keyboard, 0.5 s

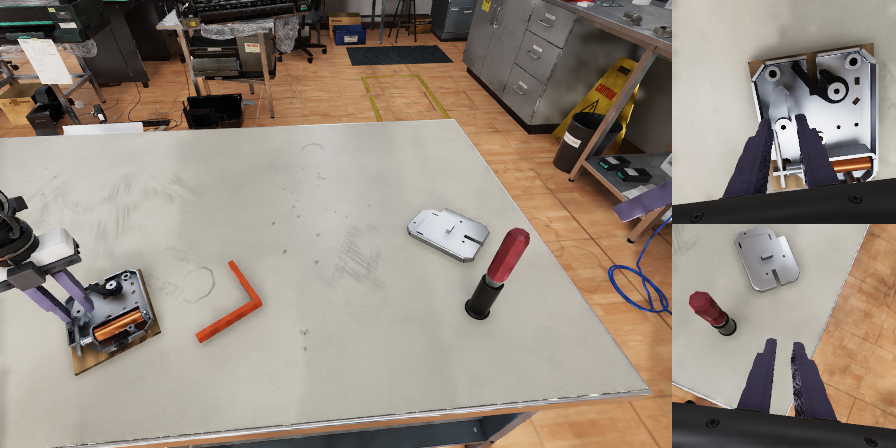R 416 304 339, -10 91 41, 92 -7 37, 18. L -488 545 324, 0 100 0, 82 0 57, 26. Base. Camera 1349, 0 70 71, 100 0 0

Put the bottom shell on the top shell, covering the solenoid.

L> r36
